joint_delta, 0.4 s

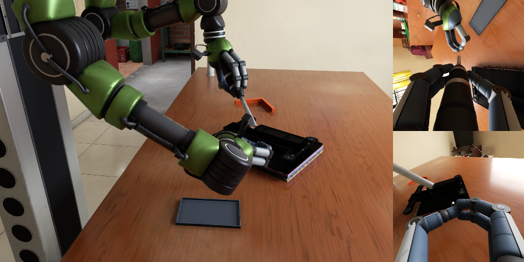R joints 0 10 49 79 -90 -11, 524 -5 131, 53 78 -35, 79 -60 -15, 0, tips 0 -4 128, 12 5 130, -12 4 130. L joints -7 -12 119 5 -99 -41, 455 93 250, 50 -56 -66, -43 51 -75, 19, tips 0 21 145, 12 -16 146, -12 -14 145. Torso joints 783. Base. Camera 512 -728 511, -18 89 -42, 98 19 -2

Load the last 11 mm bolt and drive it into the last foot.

R493500502503505503500t500503498i500498499m500498498 L472503467496532524485t500469484i500528486m500520491 B500500500
